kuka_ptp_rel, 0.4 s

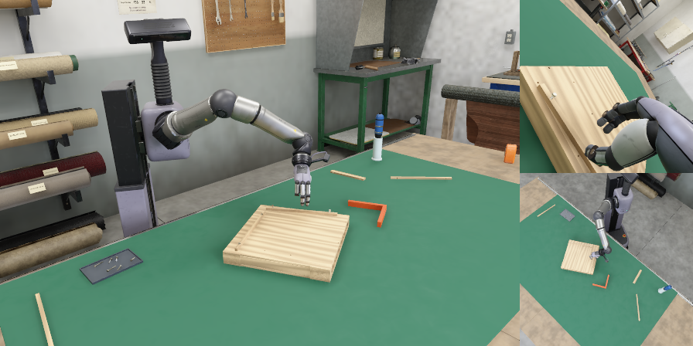R joints 130 38 14 82 -85 -80 128, 490 -439 84, -6 -13 -99, -25 -96 14, 27, tips 13 20 105, 20 60 106, 5 60 106, -8 34 55. Torso joints 663. Base. Camera 187 -1597 654, 13 92 -37, 99 -15 -4

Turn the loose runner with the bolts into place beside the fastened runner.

PTP_REL {A1 0.01, A2 0.72, A3 -0.41, A4 1.33, A5 1.38, A6 0.87, A7 6.34}
GRIP(0.0)
SET_thumb({thumb_x 2.1, thumb_y 24.1, thumb_z -9.4})
SET_index({index_x -1.5, index_y -12.8, index_z -4.0})
SET_middle({middle_x 0.0, middle_y -13.2, middle_z -4.6})
SET_ring({ring_x 0.0, ring_y 0.0, ring_z -2.6})
